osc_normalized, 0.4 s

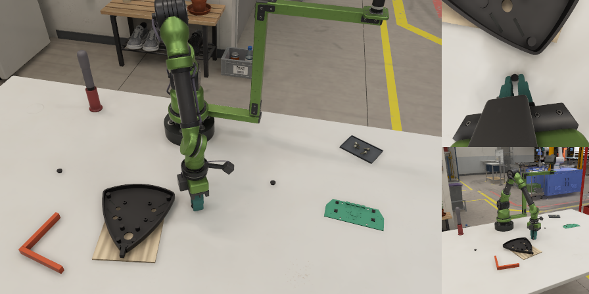R 315 118 14, 0 0 -100, -86 -50 0, 15. Camera 1006 356 878, -72 -18 -67, -24 97 0

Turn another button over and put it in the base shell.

[0.002, -0.009, 0.062, 0.000, 0.000, -0.014, 1.00]
